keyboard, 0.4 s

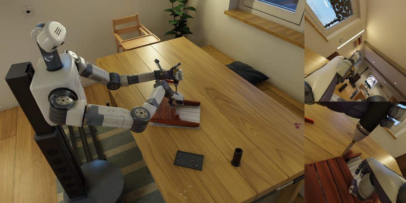R 90 970 1134, 0 100 0, 92 0 38, 7, tips 18 31 107, 18 63 107, 7 43 74, -10 40 66, -21 39 59. L 87 762 1168, 2 -25 -97, -95 29 -9, 0, tips 67 -95 79, 22 -50 87, 5 -45 83, -11 -42 79, -29 -46 75. Base. Camera 1037, -4 63 78, 100 7 0

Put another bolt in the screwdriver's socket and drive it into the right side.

L> r4 w1
